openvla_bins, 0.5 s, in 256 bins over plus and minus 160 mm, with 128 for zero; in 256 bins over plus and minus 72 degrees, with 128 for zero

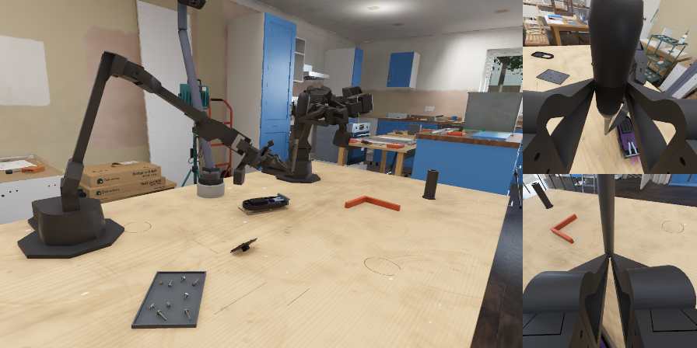R 79 -3 886, 86 52 -1, -17 26 -95, 2. L 110 -151 838, -94 27 -20, -29 -33 90, 32. Camera 337, 4 -97 -23

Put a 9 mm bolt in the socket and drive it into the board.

127 128 128 128 123 126 0 120 126 132 124 134 124 105
